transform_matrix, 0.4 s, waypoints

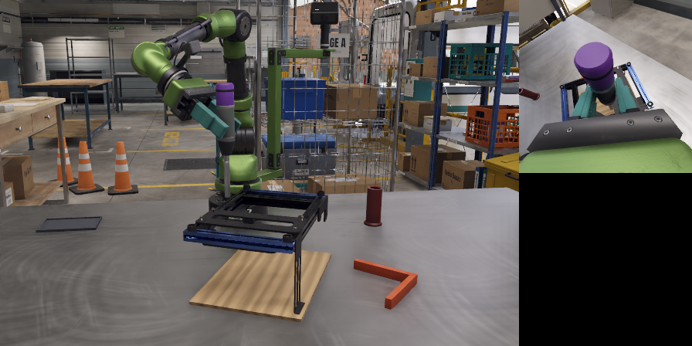R 256 -348 306, 81 14 -57, 16 -99 -1, 36. Camera 859 -1052 431, -58 78 -22, 80 60 0
matrix: 0.563 0.158 0.811 0.256 0.077 -0.987 0.138 -0.348 0.823 -0.015 -0.568 0.306; gripper: 0.036

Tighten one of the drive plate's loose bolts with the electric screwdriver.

matrix: 0.569 0.052 0.821 0.243 0.028 -0.999 0.044 -0.381 0.822 -0.002 -0.569 0.300; gripper: 0.026
